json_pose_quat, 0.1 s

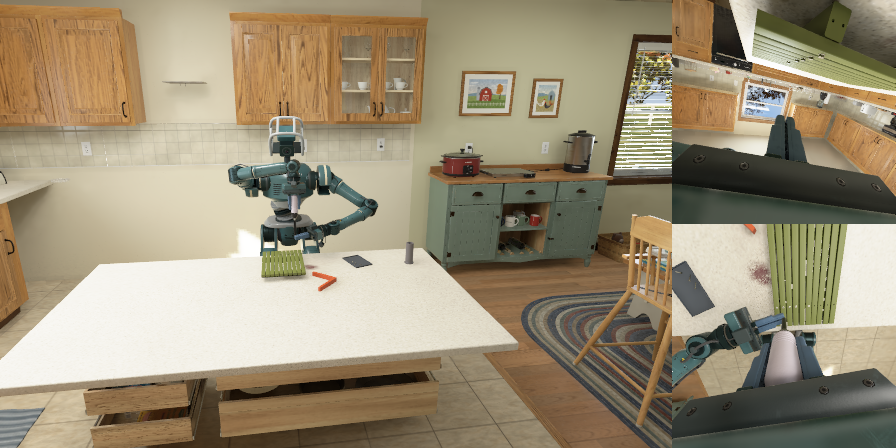R 439 14 1046, 1 0 -100, 18 -98 0, 33. L 437 24 883, 25 -96 -12, 97 26 -1, 2. Base. Camera 2499 -86 1568, -95 14 -29, 15 99 0
{"right": {"position": [0.439, 0.014, 1.046], "rotation": [0.001, 0.996, 0.088, 0.003], "gripper": 0.033}, "left": {"position": [0.437, 0.024, 0.883], "rotation": [0.524, 0.455, 0.595, -0.407], "gripper": 0.002}, "base": [0.000, 0.000, 0.000]}

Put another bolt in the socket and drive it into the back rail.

{"right": {"position": [0.439, 0.015, 1.040], "gripper": 0.001}, "left": {"gripper": 0.000}}
